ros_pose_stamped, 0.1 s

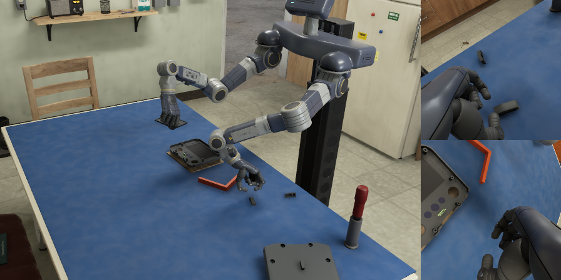R 646 -141 939, 28 -25 -93, -5 96 -28, 16, tips 17 25 107, 17 68 108, 6 44 74, -10 40 66, -21 39 59. L 490 263 793, 12 35 -93, 95 -31 0, 13, tips 18 -27 107, 17 -66 108, 6 -43 74, -10 -40 66, -22 -39 60. Base. Camera 1356 1382 1728, -46 -76 -45, -86 51 2
right_pose: {position: {x: 0.6457, y: -0.1407, z: 0.9387}, orientation: {x: -0.045, y: 0.980, z: -0.135, w: 0.136}}
right_gripper: {position: 0.0155}
right_thumb: {thumb_x: 0.0173, thumb_y: 0.0254, thumb_z: 0.1067}
right_index: {index_x: 0.0173, index_y: 0.0682, index_z: 0.1082}
right_middle: {middle_x: 0.0058, middle_y: 0.0437, middle_z: 0.0738}
right_ring: {ring_x: -0.0096, ring_y: 0.0403, ring_z: 0.0659}
right_little: {little_x: -0.0213, little_y: 0.0391, little_z: 0.0594}
left_pose: {position: {x: 0.4896, y: 0.2629, z: 0.7929}, orientation: {x: -0.796, y: -0.576, z: -0.152, w: 0.108}}
left_gripper: {position: 0.0126}
left_thumb: {thumb_x: 0.0178, thumb_y: -0.0273, thumb_z: 0.1068}
left_index: {index_x: 0.0175, index_y: -0.0665, index_z: 0.1082}
left_middle: {middle_x: 0.0065, middle_y: -0.0433, middle_z: 0.0737}
left_ring: {ring_x: -0.0099, ring_y: -0.0402, ring_z: 0.0660}
left_little: {little_x: -0.0217, little_y: -0.0391, little_z: 0.0595}
base: {forward: 0.0000, left: 0.0000, turn_left: 0.000}

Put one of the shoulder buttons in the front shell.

right_pose: {position: {x: 0.6455, y: -0.1408, z: 0.9379}, orientation: {x: -0.045, y: 0.980, z: -0.135, w: 0.136}}
right_gripper: {position: 0.0156}
right_thumb: {thumb_x: 0.0172, thumb_y: 0.0255, thumb_z: 0.1067}
right_index: {index_x: 0.0174, index_y: 0.0689, index_z: 0.1082}
right_middle: {middle_x: 0.0057, middle_y: 0.0438, middle_z: 0.0739}
right_ring: {ring_x: -0.0097, ring_y: 0.0403, ring_z: 0.0654}
right_little: {little_x: -0.0206, little_y: 0.0393, little_z: 0.0591}
left_pose: {position: {x: 0.4879, y: 0.2708, z: 0.7792}, orientation: {x: -0.807, y: -0.560, z: -0.146, w: 0.117}}
left_gripper: {position: 0.0127}
left_thumb: {thumb_x: 0.0179, thumb_y: -0.0272, thumb_z: 0.1068}
left_index: {index_x: 0.0175, index_y: -0.0666, index_z: 0.1082}
left_middle: {middle_x: 0.0065, middle_y: -0.0433, middle_z: 0.0739}
left_ring: {ring_x: -0.0099, ring_y: -0.0403, ring_z: 0.0660}
left_little: {little_x: -0.0214, little_y: -0.0392, little_z: 0.0597}
